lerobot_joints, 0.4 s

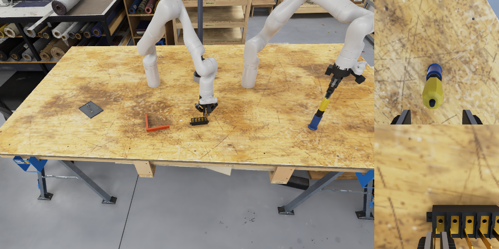R joints 46 45 1 86 -3 51 -33, 425 53 70, -3 0 -100, 18 -98 0, 8. L joints -45 30 -12 77 6 74 -22, 457 642 260, 0 0 -100, 82 -57 0, 56. Camera 1360 70 965, -68 -10 -73, -8 99 -5
{"right_j1.pos": 46.3, "right_j2.pos": 45.0, "right_j3.pos": 1.3, "right_j4.pos": 85.7, "right_j5.pos": -2.8, "right_j6.pos": 50.7, "right_j7.pos": -33.2, "right_grip.pos": 9, "left_j1.pos": -45.5, "left_j2.pos": 29.5, "left_j3.pos": -11.8, "left_j4.pos": 76.9, "left_j5.pos": 5.9, "left_j6.pos": 74.1, "left_j7.pos": -21.7, "left_grip.pos": 66}

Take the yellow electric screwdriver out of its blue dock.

{"right_j1.pos": 46.3, "right_j2.pos": 44.8, "right_j3.pos": 1.3, "right_j4.pos": 85.6, "right_j5.pos": -2.8, "right_j6.pos": 51.0, "right_j7.pos": -33.2, "right_grip.pos": 11, "left_j1.pos": -45.5, "left_j2.pos": 29.5, "left_j3.pos": -11.8, "left_j4.pos": 76.9, "left_j5.pos": 5.9, "left_j6.pos": 74.1, "left_j7.pos": -21.7, "left_grip.pos": 66}
